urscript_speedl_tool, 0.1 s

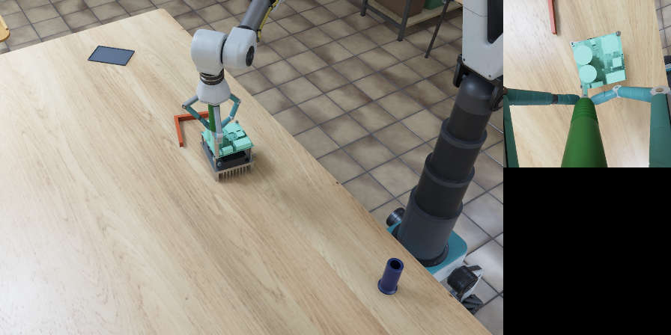R -80 977 1059, 3 100 5, 95 -1 -32, 21, tips 0 -19 165, 13 5 165, -17 7 166. Base. Camera 1141, 1 72 69, 100 -1 0

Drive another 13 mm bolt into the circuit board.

speedl(in_tool([0.000, 0.000, 0.000, 0.00, 0.00, 0.00]), a=5)
rq_move(246)
set_thumb([0.000, 0.000, 0.000])
set_index([0.000, 0.000, 0.000])
set_middle([0.000, 0.000, 0.000])
set_base([0.000, 0.000, 0.00])
